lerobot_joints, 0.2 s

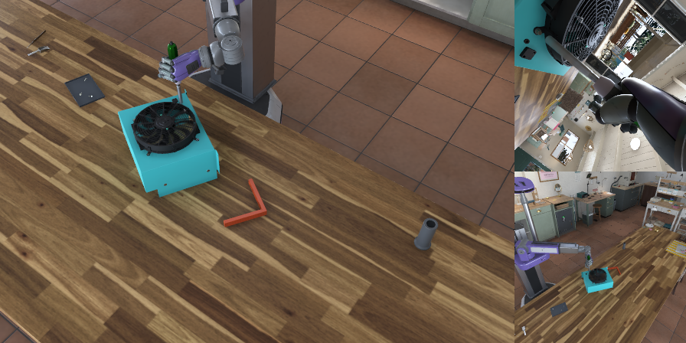R joints -48 85 170 -82 -89 3, 631 307 282, 19 -98 -9, 97 20 -12, 0, tips 35 65 102, 19 32 74, 5 29 74, -8 26 68, -19 28 64. Torso joints 650. Base. Camera 1497 1298 1344, -52 -37 -77, -59 81 0
{"j1.pos": -47.6, "j2.pos": 84.6, "j3.pos": 169.6, "j4.pos": -81.8, "j5.pos": -88.6, "j6.pos": 2.9, "grip.pos": 0, "thumb_x.pos": 35.2, "thumb_y.pos": 64.6, "thumb_z.pos": 102.2, "index_x.pos": 18.8, "index_y.pos": 32.2, "index_z.pos": 74.4, "middle_x.pos": 5.5, "middle_y.pos": 28.9, "middle_z.pos": 73.6, "ring_x.pos": -8.5, "ring_y.pos": 26.0, "ring_z.pos": 68.3, "little_x.pos": -19.4, "little_y.pos": 28.2, "little_z.pos": 64.2, "t1.pos": 650.0, "forward.pos": 0.0, "left.pos": 0.0, "turn_left.pos": 0.0}

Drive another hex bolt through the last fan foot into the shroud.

{"j1.pos": -47.6, "j2.pos": 84.7, "j3.pos": 169.2, "j4.pos": -81.6, "j5.pos": -88.6, "j6.pos": 2.9, "grip.pos": 0, "thumb_x.pos": 33.9, "thumb_y.pos": 66.0, "thumb_z.pos": 101.2, "index_x.pos": 19.1, "index_y.pos": 31.5, "index_z.pos": 72.6, "middle_x.pos": 5.5, "middle_y.pos": 28.9, "middle_z.pos": 73.6, "ring_x.pos": -8.7, "ring_y.pos": 25.9, "ring_z.pos": 68.1, "little_x.pos": -18.0, "little_y.pos": 29.5, "little_z.pos": 55.1, "t1.pos": 650.0, "forward.pos": 0.0, "left.pos": -0.1, "turn_left.pos": 0.0}
